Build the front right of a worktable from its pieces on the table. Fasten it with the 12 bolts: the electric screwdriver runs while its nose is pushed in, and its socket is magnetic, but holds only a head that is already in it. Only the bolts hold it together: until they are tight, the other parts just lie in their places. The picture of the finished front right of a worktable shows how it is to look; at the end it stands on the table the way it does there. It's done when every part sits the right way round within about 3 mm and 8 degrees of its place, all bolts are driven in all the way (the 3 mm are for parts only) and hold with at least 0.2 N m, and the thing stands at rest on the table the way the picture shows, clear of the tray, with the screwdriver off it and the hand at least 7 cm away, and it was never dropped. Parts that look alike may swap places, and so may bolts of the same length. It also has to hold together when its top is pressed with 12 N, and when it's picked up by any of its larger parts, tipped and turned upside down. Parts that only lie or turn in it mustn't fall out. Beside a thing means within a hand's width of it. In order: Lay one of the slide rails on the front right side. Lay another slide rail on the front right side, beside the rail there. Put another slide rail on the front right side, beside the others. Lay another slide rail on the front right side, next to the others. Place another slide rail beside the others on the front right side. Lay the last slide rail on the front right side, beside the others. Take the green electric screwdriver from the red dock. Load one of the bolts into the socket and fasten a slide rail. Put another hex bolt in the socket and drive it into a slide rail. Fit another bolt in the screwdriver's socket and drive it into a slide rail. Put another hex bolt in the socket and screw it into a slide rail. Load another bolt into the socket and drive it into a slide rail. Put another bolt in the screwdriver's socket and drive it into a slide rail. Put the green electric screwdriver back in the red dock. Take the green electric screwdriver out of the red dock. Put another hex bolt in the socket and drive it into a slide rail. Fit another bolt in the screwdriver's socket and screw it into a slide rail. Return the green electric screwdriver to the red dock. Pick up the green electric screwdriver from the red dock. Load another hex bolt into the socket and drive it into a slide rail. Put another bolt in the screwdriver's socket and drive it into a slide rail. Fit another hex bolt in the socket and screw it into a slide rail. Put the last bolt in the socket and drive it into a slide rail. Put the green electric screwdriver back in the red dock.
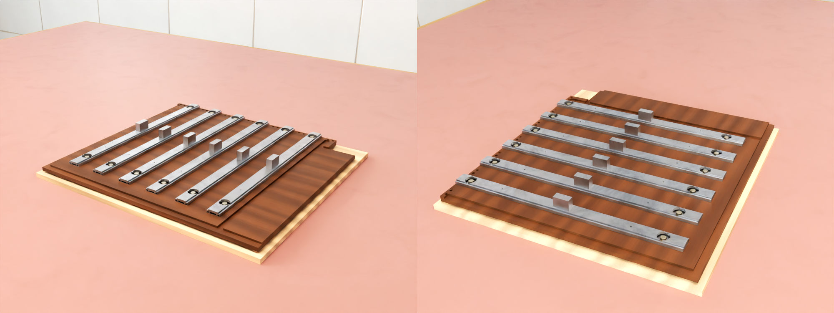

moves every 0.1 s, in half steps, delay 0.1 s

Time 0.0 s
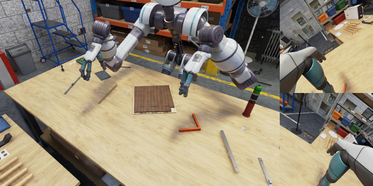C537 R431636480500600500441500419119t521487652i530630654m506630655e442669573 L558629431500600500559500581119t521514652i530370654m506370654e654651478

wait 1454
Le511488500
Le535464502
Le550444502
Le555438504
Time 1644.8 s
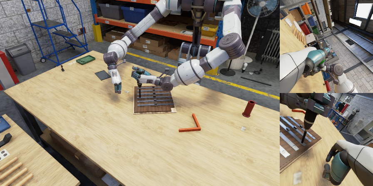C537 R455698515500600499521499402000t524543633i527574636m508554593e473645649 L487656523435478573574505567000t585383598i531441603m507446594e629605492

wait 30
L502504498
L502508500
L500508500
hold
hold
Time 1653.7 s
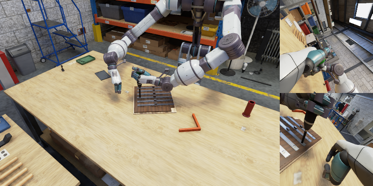C537 R455698515500600499521499402000t524543633i527574636m508554593e473645649 L487657523435479573574505567000t585383598i531441603m507446594e629606493

L500504500
L502502498
L501498496
L503496493
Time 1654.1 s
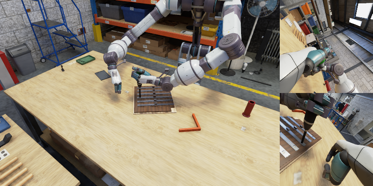C537 R455698515500600499521499402000t524543633i527574636m508554593e473645649 L487657523435479573574505567000t585383598i531441603m507446594e629606493

L503496493
hold
hold
hold
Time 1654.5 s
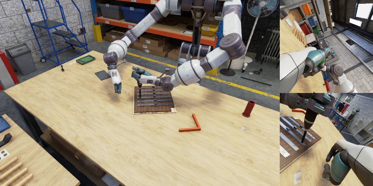C537 R455698515500600499521499402000t524543633i527574636m508554593e473645649 L487656522435478573574504567000t585383598i531441603m507446594e630605492

hold
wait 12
L498502502
L499506504
L499508504
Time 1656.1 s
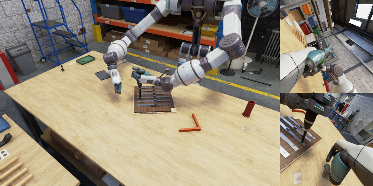C537 R455698515500600499521499402000t524543633i527574636m508554593e473645649 L487656523435477573574504567000t585383598i531441603m507446594e629606492

L498508502
L498508500
hold
L500506500
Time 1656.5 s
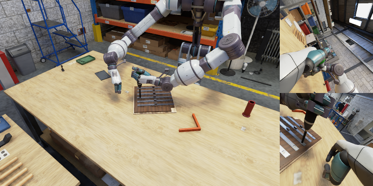C537 R455698515500600499521499402000t524543633i527574636m508554593e473645649 L487657523435479573574505567000t585383598i531441603m507446594e629606493

hold
hold
hold
L500506498
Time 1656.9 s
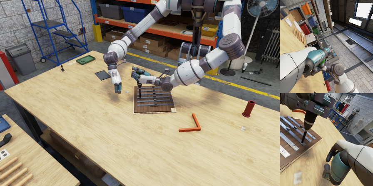C537 R455698515500600499521499402000t524543633i527574636m508554593e473645649 L486657523435479573574505567000t585383598i531441603m507446594e629606493

hold
hold
L500506500
hold
